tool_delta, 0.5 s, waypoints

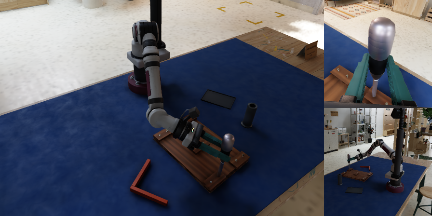R 204 590 478, 89 33 -33, -35 0 -94, 29. Camera 741, 0 65 76, 100 -1 0

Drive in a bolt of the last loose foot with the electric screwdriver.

R497445501484499453471
